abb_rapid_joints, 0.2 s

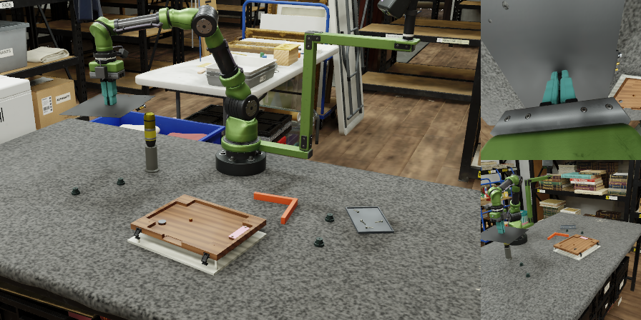R joints 17 23 -51 86 -12 99 -111, 237 -338 247, 0 4 -100, -19 98 4, 7. Camera 1615 794 731, -84 -41 -36, -44 90 1
MoveAbsJ [17.3,22.7,-51.0,86.3,-11.6,98.6,-110.7], vmax, fine, tool0;
g_MoveTo 7.4;

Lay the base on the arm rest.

MoveAbsJ [9.0,22.9,-52.9,86.5,-10.7,98.7,-100.4], vmax, fine, tool0;
g_MoveTo 0.0;
